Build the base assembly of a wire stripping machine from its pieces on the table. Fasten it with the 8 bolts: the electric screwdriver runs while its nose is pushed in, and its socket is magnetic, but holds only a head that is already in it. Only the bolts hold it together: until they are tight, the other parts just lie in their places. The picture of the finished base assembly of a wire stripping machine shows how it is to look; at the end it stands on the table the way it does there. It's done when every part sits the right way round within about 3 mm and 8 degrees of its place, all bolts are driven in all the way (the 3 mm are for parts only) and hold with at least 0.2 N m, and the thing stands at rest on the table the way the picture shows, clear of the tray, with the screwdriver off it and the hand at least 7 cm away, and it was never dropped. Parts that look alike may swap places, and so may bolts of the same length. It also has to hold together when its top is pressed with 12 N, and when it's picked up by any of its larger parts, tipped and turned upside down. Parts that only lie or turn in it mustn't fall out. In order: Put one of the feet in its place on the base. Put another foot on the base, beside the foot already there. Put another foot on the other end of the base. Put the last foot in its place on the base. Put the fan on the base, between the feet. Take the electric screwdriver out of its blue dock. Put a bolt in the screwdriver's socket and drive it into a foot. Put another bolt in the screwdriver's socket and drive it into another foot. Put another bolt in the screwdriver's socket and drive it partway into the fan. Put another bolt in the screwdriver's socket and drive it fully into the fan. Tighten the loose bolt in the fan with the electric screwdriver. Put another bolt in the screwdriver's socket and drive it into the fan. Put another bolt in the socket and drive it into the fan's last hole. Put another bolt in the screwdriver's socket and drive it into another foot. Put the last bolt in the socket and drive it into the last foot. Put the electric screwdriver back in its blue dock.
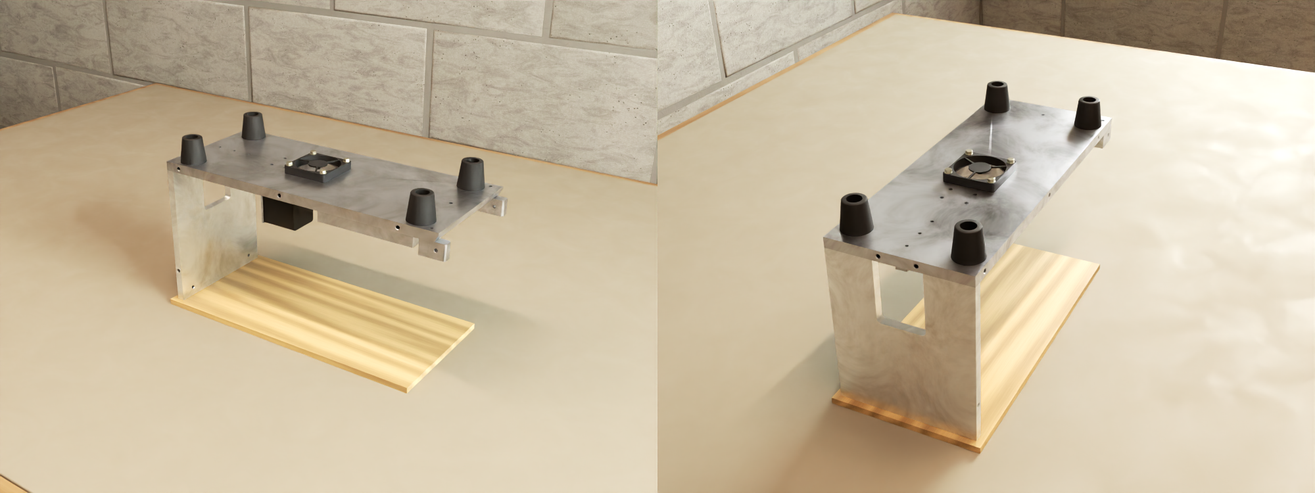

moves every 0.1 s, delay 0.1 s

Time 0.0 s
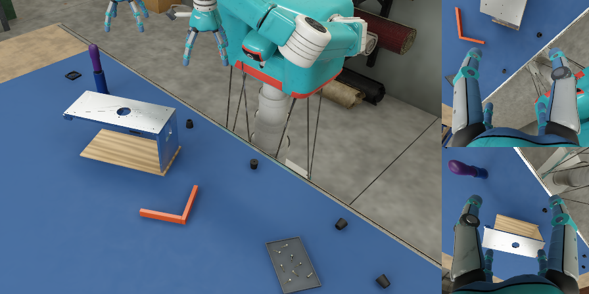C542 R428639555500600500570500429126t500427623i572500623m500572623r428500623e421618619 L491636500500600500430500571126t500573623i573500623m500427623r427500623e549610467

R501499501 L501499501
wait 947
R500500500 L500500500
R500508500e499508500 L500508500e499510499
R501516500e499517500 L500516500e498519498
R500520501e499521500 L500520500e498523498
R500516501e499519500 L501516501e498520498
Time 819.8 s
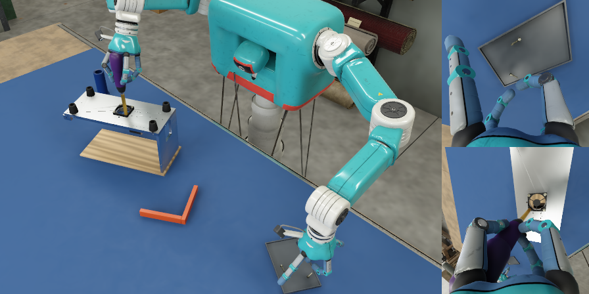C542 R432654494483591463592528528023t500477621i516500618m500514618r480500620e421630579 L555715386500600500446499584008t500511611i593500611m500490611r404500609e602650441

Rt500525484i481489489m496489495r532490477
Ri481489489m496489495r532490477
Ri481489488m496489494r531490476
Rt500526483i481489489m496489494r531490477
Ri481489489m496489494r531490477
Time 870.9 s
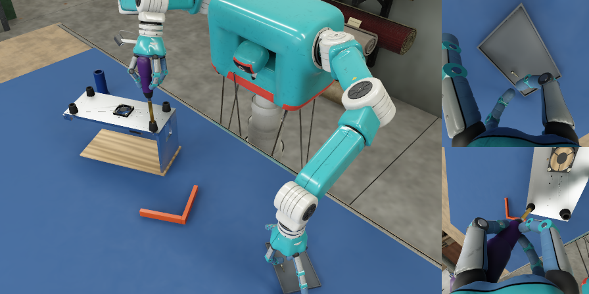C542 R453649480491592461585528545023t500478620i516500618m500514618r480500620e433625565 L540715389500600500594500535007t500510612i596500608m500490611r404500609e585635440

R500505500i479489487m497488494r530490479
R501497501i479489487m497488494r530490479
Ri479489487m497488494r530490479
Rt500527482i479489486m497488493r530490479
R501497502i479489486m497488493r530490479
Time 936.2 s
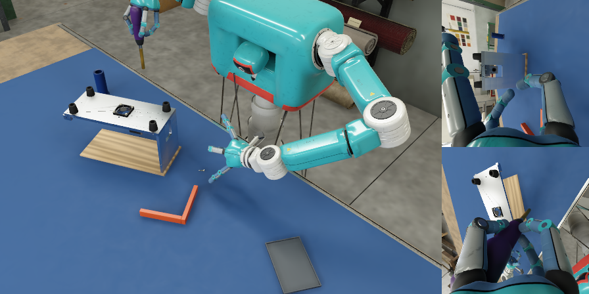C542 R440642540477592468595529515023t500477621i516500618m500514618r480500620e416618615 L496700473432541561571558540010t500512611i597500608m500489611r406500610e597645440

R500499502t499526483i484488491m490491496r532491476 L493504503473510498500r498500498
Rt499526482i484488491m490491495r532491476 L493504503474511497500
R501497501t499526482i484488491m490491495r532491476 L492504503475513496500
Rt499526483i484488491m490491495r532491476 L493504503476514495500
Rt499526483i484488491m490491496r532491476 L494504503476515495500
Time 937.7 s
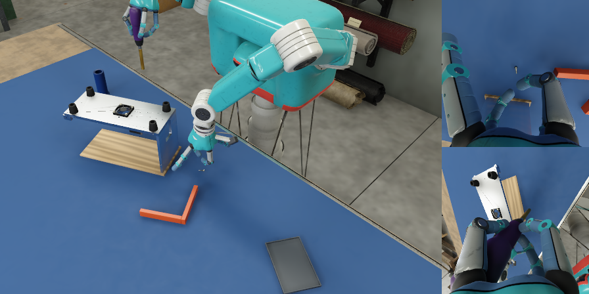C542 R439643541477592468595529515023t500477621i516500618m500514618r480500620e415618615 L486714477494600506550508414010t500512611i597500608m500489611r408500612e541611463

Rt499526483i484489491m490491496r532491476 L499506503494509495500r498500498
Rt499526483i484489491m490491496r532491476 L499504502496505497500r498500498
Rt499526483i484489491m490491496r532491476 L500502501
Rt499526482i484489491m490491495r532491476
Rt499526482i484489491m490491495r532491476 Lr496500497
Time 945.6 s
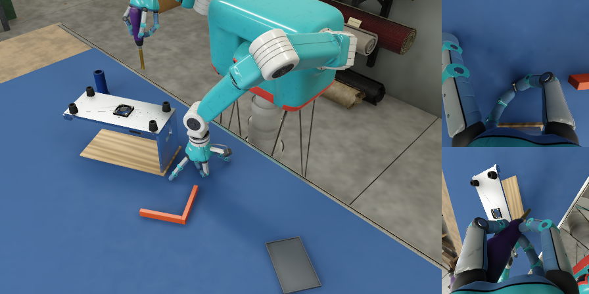C542 R440643541477592468595529515023t500477620i516500618m500514618r480500620e415618615 L486727477500600500543500410010t500511611i597500608m500489611r404500609e532619466

Rt499526483i483489490m492491496r532490477 L501500501
Rt499526482i483489490m492491495r531490477
Rt499526482i483489490m492491495r532490477 L502500501
Rt499526482i483489490m492491495r532490476 Lt500496501m500504501
Rt499526482i483489490m492491495r532490476 Lt500495500m500505500
Rt499526482i483489490m492491495r531490477 Lt500495500
Rt499526482i483489490m492491495r531490477 Lt500495500m500505500
Rt499526483i483489490m492491496r532490477 Lt500496500m500505500
Rt499526482i483489490m492491495r532490476 Lt500500499m500501499
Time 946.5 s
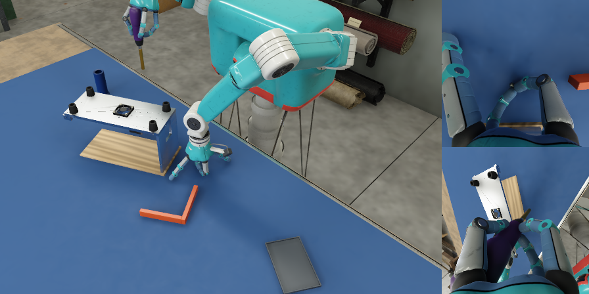C542 R440643541477592468595529515023t500477620i516500618m500514618r480500620e415618615 L486727477500600500543500410000t500505611i597500608m500493611r404500609e532618467

Rt499526482i483489490m492491495r532490476 Lt500498497i497500502m500505496r502500502
Rt499526482i482489490m492491495r531490477 Li495500504r505500504
Rt499526482i482489490m492491495r531490477 Li495500504m500505497r505500504
Rt499526483i482489490m492491496r532490477 Lt500497499i496500503m500506497r505500504
Rt499526483i482489490m492491496r532490477 Li495500504m500506496r505500504
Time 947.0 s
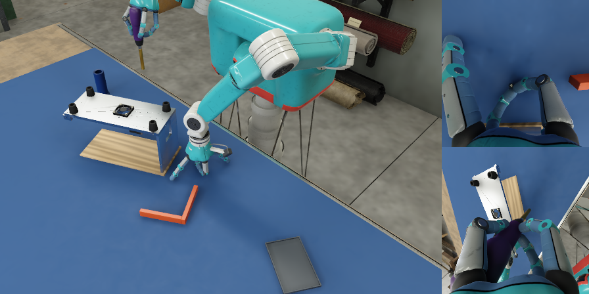C542 R439643541477592468595529515023t500477620i516500618m500514618r480500620e415618615 L486727477500600500543500410000t500505610i593500611m500494610r407500611e532619467

Ri482489490m492491496r532490477 Lt500496498i495500504m500507495
Rt499526482i482489490m492491495r532490477 Li495500504m500508494r505500504
Rt499526482i482489490m492491495r532490477 Lt500495496i495500504m500509493
Rt499526482i482489490m492491495r532490477 L502498501r505500504
Rt499526483i482489490m492491496r532490477 L501494501t500495497
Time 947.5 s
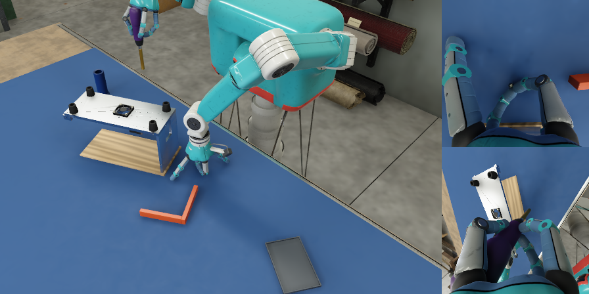C542 R439643541477592468595529515023t500477620i516500618m500514618r480500620e415618615 L486727477500600500543500410000t500505610i592500612m500494610r408500612e532618467

Rt499526483i482489490m492491496r532490477 L501490500i495500504r505500504
Ri482489490m492491496r532490477 L501484501i494500504r505500504
Rt499526482i482489490m492491495r532490477 L501480501i494500504
Rt499526482i482489490m492491495r532490477 L501482501r503500502
Ri482489490m492491496r532490477 L501487501i496500502
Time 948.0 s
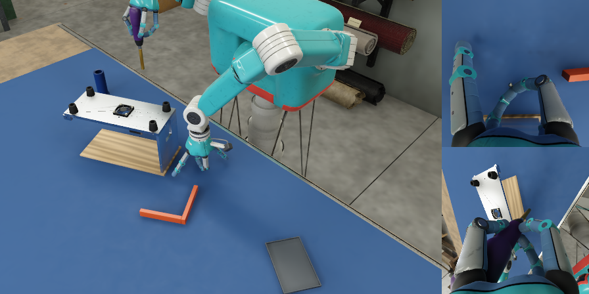C542 R439643541477592468595529515023t500477620i516500618m500514618r480500620e415618615 L486720477500600500543500410000t500505610i584500618m500494611r414500617e535613467

Rt499526483i482489490m492491496r532490477
Rt499526483i482489490m492491496r532490477 L500496500i498500501
Rt499526482i482489489m492491495r532490476 Li497500501r501500500
Rt499526482i482489490m492490495r532490477 Li497500502
Rt499526482i482489490m492490495r531490477 Li497500501r502500501
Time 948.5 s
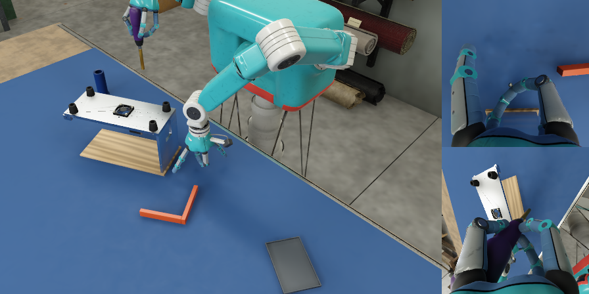C542 R439643541477592468595529515023t500477620i516500618m500514618r480500620e415618615 L486718477500600500543500410000t500505610i579500620m500494611r417500618e536613466

Rt499526483i482489490m492491496r532490477 Li497500501r504500502
Rt499526483i482489490m492491496r532490477 Li499500500r505500503
Rt499526482i482489489m492490495r532490476 Li499500501r504500502
Rt499526482i482489489m492490495r532490476 Lr503500501
Ri482489490m493490496r532490477
Rt499526483i482489490m493490495r531490477 Lr502500501
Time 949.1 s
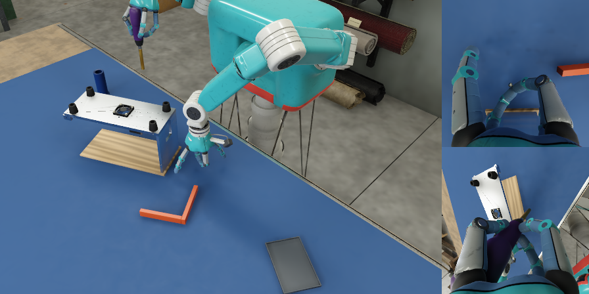C542 R439643541477592468595529515023t500477621i516500618m500514618r480500620e415618615 L486718477500600500543500410000t500505610i576500622m500494611r424500622e536613466

Rt499526483i482489490m493490495r532490477 Li501500499r502500501
Ri482489489m493490495r532490476
Rt499526482i482489489m493490495r532490476 Li501500499
Rt499526482i482489489m493490495r532490476 Li499500500
Rt499526483i482489490m493490495r532490477
Rt499526483i482489490m493490495r532490477
Rt499526483i482489490m493490495r532490477
Ri482489490m493490495r532490477
Ri482489490m493490495r532490477
Ri482489490m493490495r532490477
Ri482489490m493490495r532490477
Ri482489490m493490495r532490477
Ri482489490m493490495r532490477
Ri482489490m493490495r532490477
Ri482489490m493490495r532490477
Rt499526482i482489489m493490495r532490477
Rt499526482i482489489m493490495r532490477
Rt499526483i482489490m493490495r532490477
Rt499526483i482489489m493490495r532490477
Rt499526483i482489490m493490495r532490477
Ri482489490m493490495r532490477
Rt499526482i482489489m493490495r532490477
Rt499526482i482489489m493490495r532490477
Rt499526483i482489489m493490495r532490477
Rt499526483i482489489m493490495r532490477
Rt499526483i482489489m493490495r532490477
Rt499526482i482489489m493490495r532490477
Rt499526482i482489489m493490495r532490477
Rt499526483i482489489m493490495r532490477
Rt499526483i481489489m493490495r532490477
Rt499526483i481489489m493490495r532490477
Ri481489489m493490495r532490477
Rt499526482i481489489m493490495r532490477
Rt499526482i481489489m493490495r532490477
Rt499526483i481489489m493490495r532490477
Rt499526483i481489489m493490495r532490477
Rt499526483i481489489m493490495r532490477
Ri481489489m493490495r531490477
Ri481489489m493490495r531490477 L502496500501499501500
Rt499526482i481489489m493490494r531490477 L502493500502497502500
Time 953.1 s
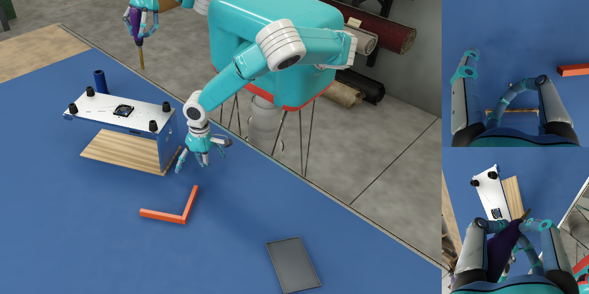C542 R439643541477592468595529515023t500477621i516500618m500514618r480500620e415618615 L486718477500600501543501410000t500505610i575500622m500494611r425500622e536612466

Rt499526482i481489489m493490494r531490477 L502491500504494504500
Ri481489489m494490495r531490477 L503491499506492505500
Ri481489489m494490495r531490477 L505491498508489507500
Ri481489489m494490495r531490477 L506490498509486508500
Ri481489489m494490495r531490477 L506490498511485508500
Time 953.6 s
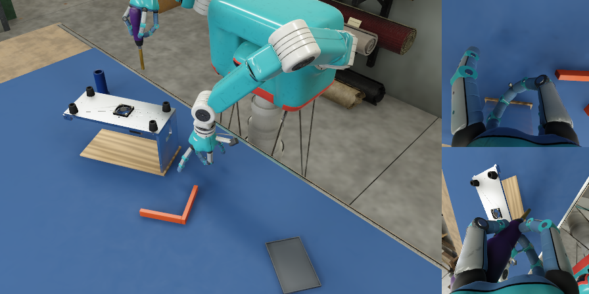C542 R439643541477592468595529515023t500477620i516500618m500514618r480500620e415618615 L488713476488599512558517420000t500505610i575500622m500494611r425500622e545610460

Ri481489489m494490495r531490477 L505491498512484509500
Ri481489489m494490495r531490477 L506493498513484508500
R502497500i481489489m494490495r531490478 L506492498514485507500
R504497497i481489489m494490495r531490478 L506491498514485507500
R508496493500499500500i481489489m494490495r531490478 L506492497515485507500
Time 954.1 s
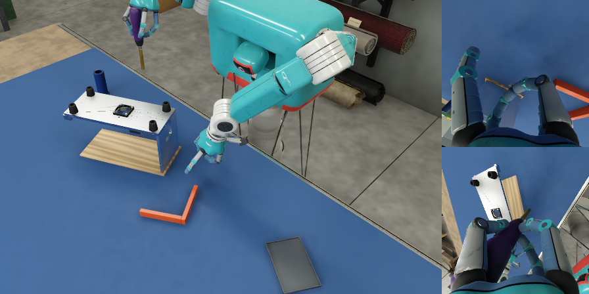C542 R440643540477592468595529515023t500477620i516500618m500514618r480500620e415618614 L490709475468590529574543448000t500505610i575500622m500494611r425500622e561614450

R513496487500497500500i481489489m494490495r531490478 L506493498516485506500
R518496481500495500500i481489489m494490495r531490478 L506493498516486506500
R524495475500493500500i481489489m494490495r531490478 L507492498517487505500
R529493471500491500500i481489489m494490495r531490478 L507493498518488505500
R532492467500489500500i481489489m494490495r531490478 L507493498518488504500
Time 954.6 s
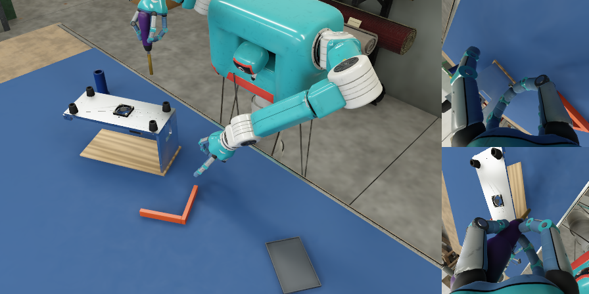C542 R451641528481592467592528526023t500477620i516500618m500514618r480500620e418616599 L492706474450574545578561486000t500505610i575500622m500494611r425500622e579625442

R533493466500488500500i481489489m494490495r531490478 L507493498518488503500m500509493
R533494467500488500500i481489489m494490495r531490478 L506493499519489504500
R534494467500488500500i481489489m494490495r531490478 L507493499520490504500
R534494467500488500500i481489489m494490495r531490478 L507493498520491503500
R533493467499488500500i481489489m494490495r531490478 L506493498520492502500
